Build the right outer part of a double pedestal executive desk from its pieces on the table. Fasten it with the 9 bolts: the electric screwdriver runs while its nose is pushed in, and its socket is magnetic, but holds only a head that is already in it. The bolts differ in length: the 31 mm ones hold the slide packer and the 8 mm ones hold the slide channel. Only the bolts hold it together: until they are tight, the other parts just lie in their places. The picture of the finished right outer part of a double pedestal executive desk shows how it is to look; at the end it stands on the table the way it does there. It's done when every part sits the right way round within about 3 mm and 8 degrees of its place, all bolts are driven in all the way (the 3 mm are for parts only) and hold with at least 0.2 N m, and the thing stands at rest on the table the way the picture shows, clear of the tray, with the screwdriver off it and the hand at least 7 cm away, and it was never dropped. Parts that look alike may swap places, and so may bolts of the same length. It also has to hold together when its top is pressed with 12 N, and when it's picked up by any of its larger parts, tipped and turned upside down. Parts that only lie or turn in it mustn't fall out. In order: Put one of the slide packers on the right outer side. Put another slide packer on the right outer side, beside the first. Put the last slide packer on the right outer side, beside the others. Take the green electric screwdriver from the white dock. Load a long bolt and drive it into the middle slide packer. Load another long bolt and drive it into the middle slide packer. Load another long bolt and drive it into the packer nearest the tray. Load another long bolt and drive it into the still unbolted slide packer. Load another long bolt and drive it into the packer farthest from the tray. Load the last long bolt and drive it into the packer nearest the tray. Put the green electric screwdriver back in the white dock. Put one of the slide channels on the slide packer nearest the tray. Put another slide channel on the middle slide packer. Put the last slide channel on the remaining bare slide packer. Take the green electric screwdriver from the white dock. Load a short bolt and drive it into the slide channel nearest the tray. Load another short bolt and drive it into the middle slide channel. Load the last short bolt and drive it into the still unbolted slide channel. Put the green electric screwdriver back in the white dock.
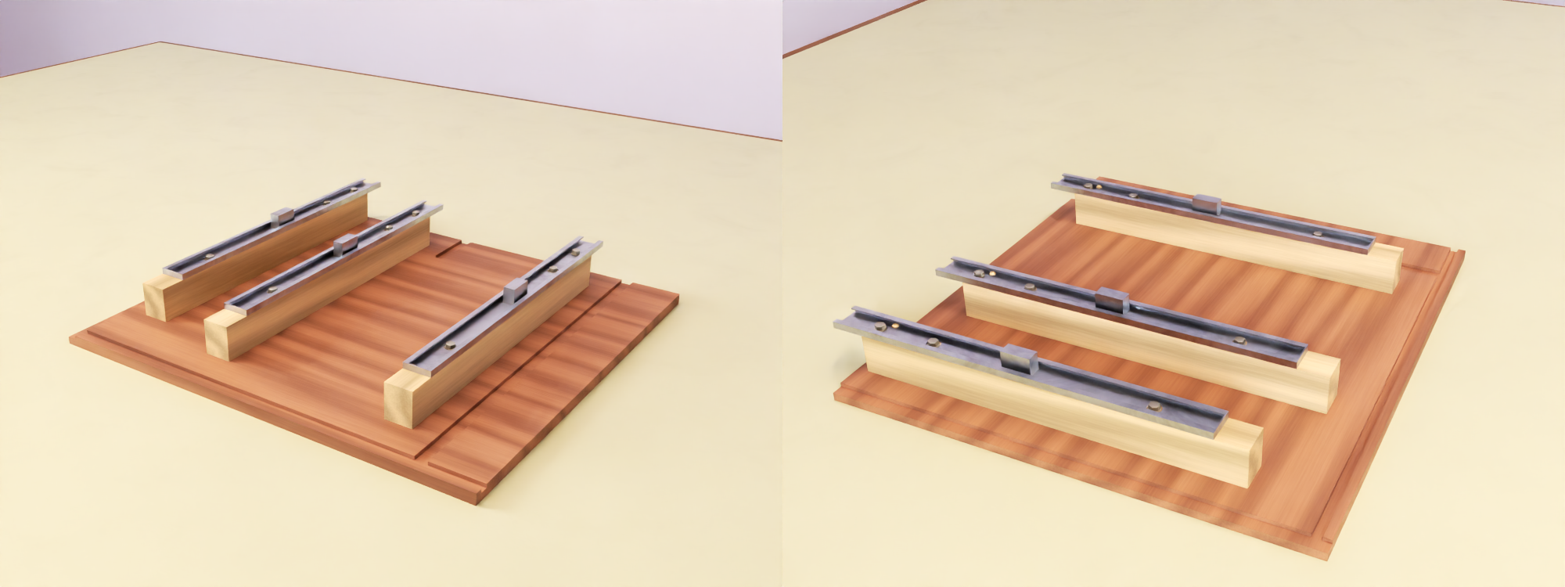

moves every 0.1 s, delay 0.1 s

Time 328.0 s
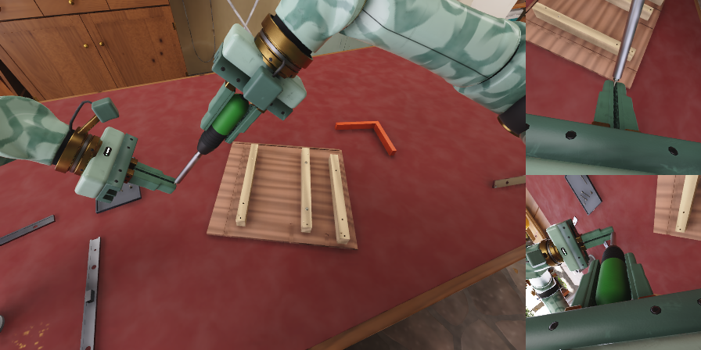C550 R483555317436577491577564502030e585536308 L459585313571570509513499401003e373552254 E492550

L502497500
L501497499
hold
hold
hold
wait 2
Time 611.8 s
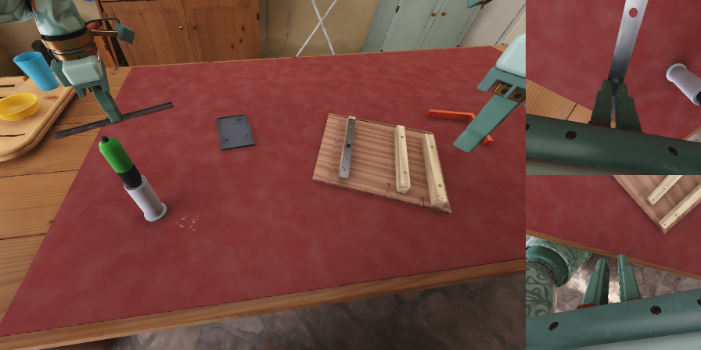C550 R566550304500600500580500560013e626514269 L423571350500600500548500412007e401515281 E492550

L505447486500491500500
L511454488499490500500
L521464490499489500500
L532477494500488500500
L544488496500487500500
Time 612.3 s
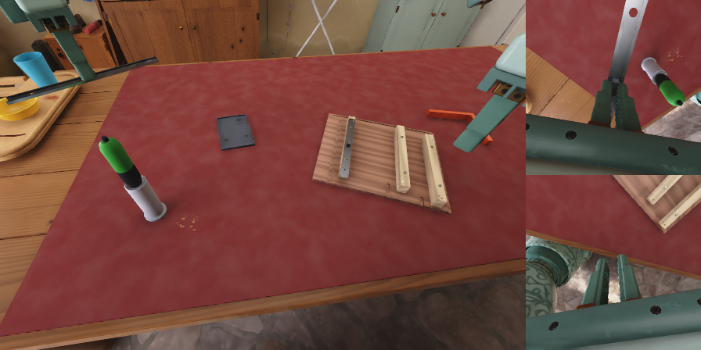C550 R566550304500600500580500560013e626514269 L428546344501600499563499422007e403502276 E492550

L552496496500485500500
L557499496500484500500
L559499495500484500500
L558499493500484499500
L555499491500484499500
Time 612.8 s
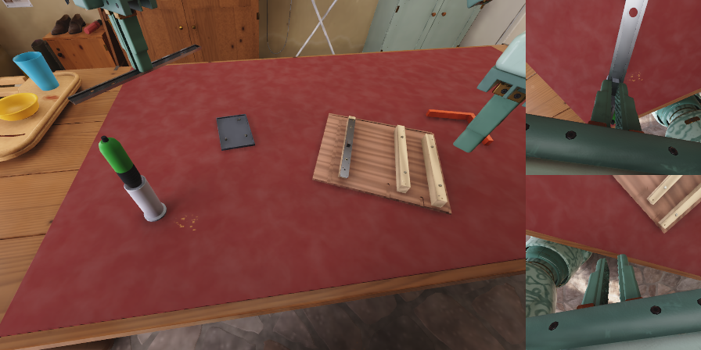C550 R566550304500600500580500560013e626514269 L455543341500600499582500443007e417499281 E492550

L553498488500485500500
L553498484500485500500
L551499481501486499500
L549503481501486499500
L547507483500486500500
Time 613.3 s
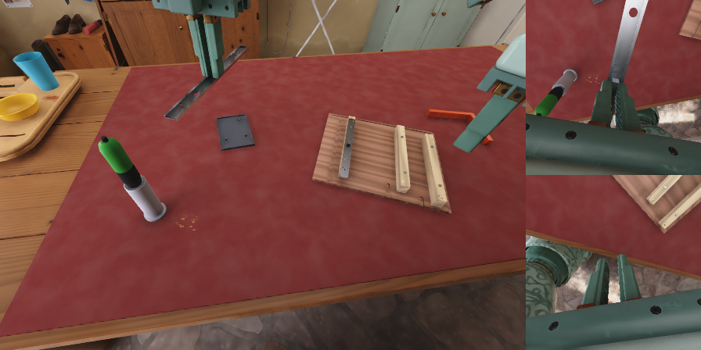C550 R566550304500600500580500560013e626514269 L484542334500600500595500468007e432499285 E492550

L541514487500487500500
L530525493500488499500
L517537498500489499500
L507549502500490499500
L503555504500491500500
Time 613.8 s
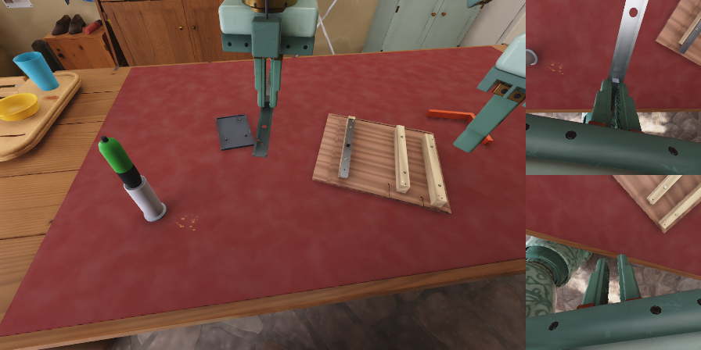C550 R566550304500600500580500560013e626514269 L503554329500600500600500491007e443505289 E492550

L502555505500491500500
L503550504501491500500
L502542503501493500500
L502532502500495500500
L501522502500496500500
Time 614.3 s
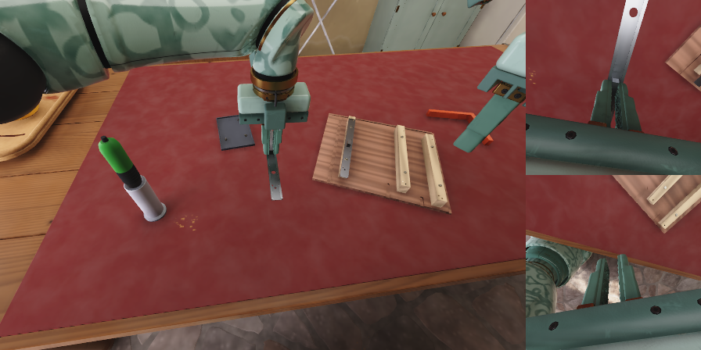C550 R566550304500600500580500560013e626514269 L504581331500600500600500507007e443521294 E492550

L500512501
hold
hold
hold
hold
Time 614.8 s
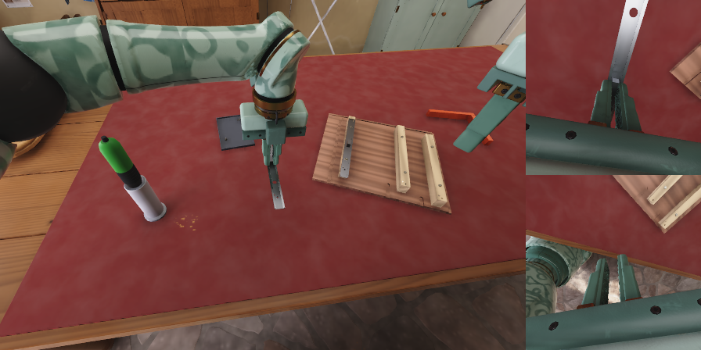C550 R566550304500600500580500560013e626514269 L505588332500600500599500511007e443525295 E492550

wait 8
B502499497
B505497491
L501500500 B507494486
B510492481
B513490475
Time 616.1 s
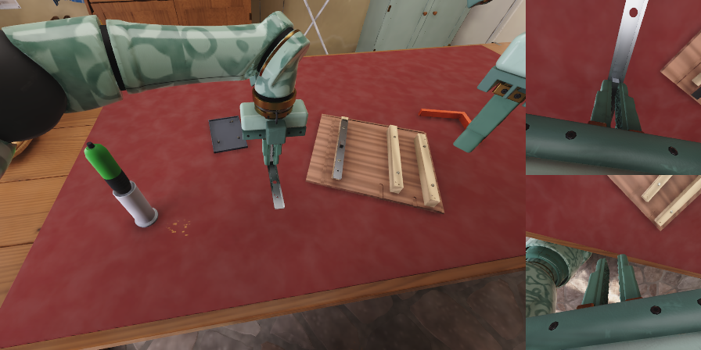C550 R566550304500600500580500560013e625514269 L505588332500600500599500511007e443525294 E492550

B515488471
B518486467
B519485464
B520484461
B521483460
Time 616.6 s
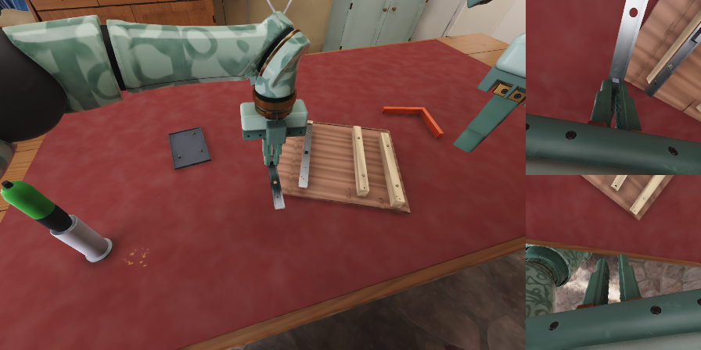C550 R566550304500600500580500560013e625514269 L505588332500600500599500511007e442525293 E492550

B522483460
B522483459
B521483460
B520484462
B518485464
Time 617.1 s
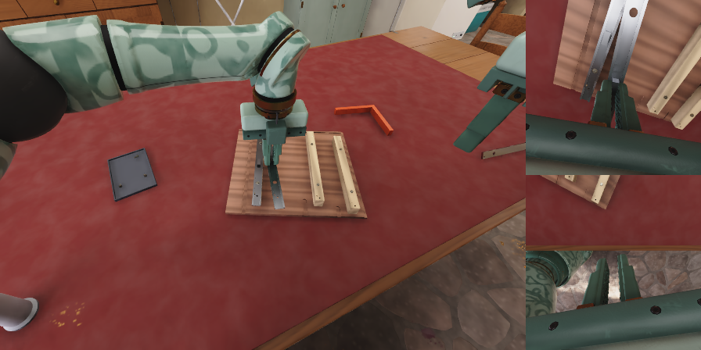C550 R566550304500600500580500560013e626514268 L505588332500600500599500511007e444525295 E492550

B517486467
B515488472
B513490476
B510492481
B508494486
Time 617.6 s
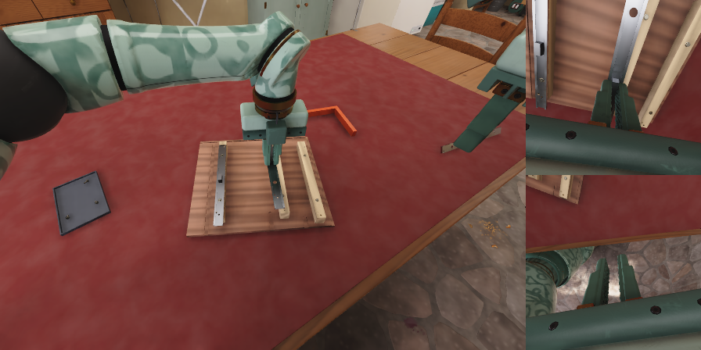C550 R566550304500600500580500560013e625514269 L505588332500600500599500511007e442525294 E492550

B504497492
hold
hold
hold
hold
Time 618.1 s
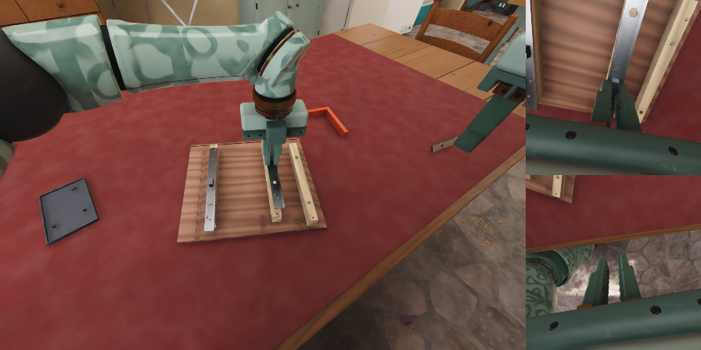C550 R566550304500600500580500560013e626514269 L505588332500600500599500511007e444525295 E492550

hold
hold
hold
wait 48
L500502499
L500507500
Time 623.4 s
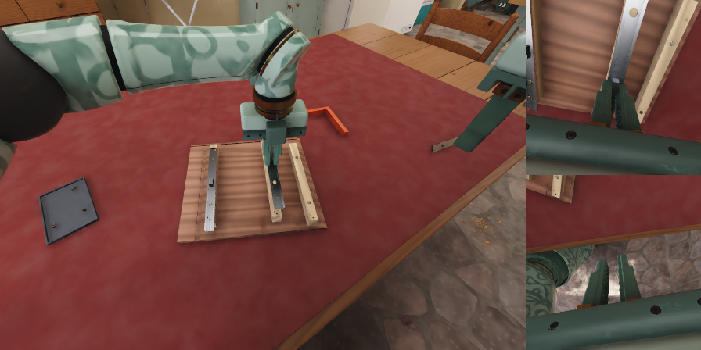C550 R566550304500600500580500560013e626514269 L505588332500600500599500511007e444525295 E492550

L500514500501500500500
L501520500502500500500
L501522500
L501520499501501499500
L501514499
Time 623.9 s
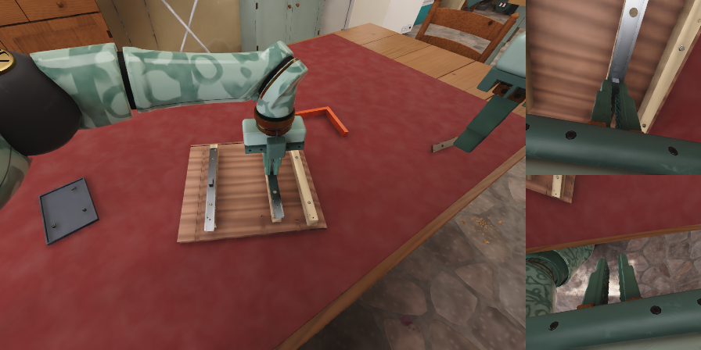C550 R566550304500600500580500560013e626514269 L505597332500600501599500511007e444530295 E492550

L500507500501500500500
L500502500
L500500499
hold
hold
hold
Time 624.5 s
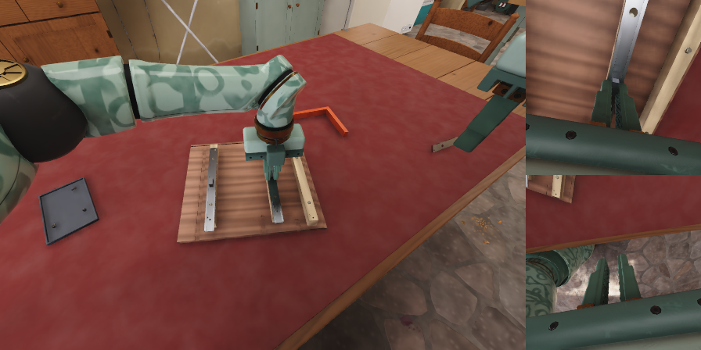C550 R566550304500600500580500560013e626514269 L505601332500600502599500510007e444532296 E492550

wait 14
L500501499
L500503499
L500504500
L500506500500501500500
L500508500
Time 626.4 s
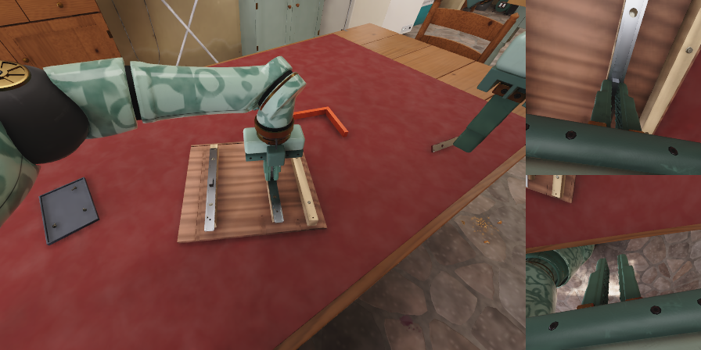C550 R566550304500600500580500560013e626514269 L505601332500600502599500510007e444533296 E492550

L500500500500500500500
hold
hold
hold
hold
